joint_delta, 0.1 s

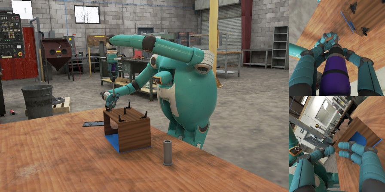R joints 13 51 -14 95 -38 64 -132, 399 -193 939, 17 99 0, 61 -11 -78, 7, tips 0 -13 130, 12 11 131, -12 11 131. L joints 123 5 -77 53 -69 92 115, 404 -197 1106, 2 -3 -100, 76 64 -1, 21, tips 0 19 144, 12 -20 146, -12 -18 146. Torso joints 484. Base. Camera 1099 1338 1319, -51 -84 -20, -85 52 -3

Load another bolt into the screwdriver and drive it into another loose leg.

R497502503500502503499501t500500500i500500500m500500500 L491555502573502499518485t500471485i500525489m500520491 B500500500
